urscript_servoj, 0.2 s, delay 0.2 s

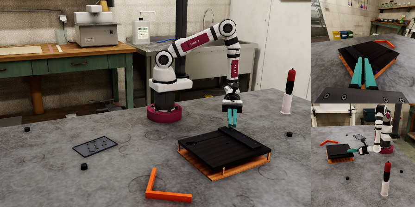R joints -58 57 120 -112 88 -28, 357 130 84, 79 -55 -28, -58 -82 -1, 6. Camera 1182 -538 537, -87 36 -34, 38 92 0
servoj([-1.0097, 0.9914, 2.0997, -1.9574, 1.5412, -0.4904])
rq_move(236)

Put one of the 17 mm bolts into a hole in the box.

servoj([-1.0097, 0.9986, 2.0964, -1.9585, 1.5410, -0.4862])
rq_move(254)
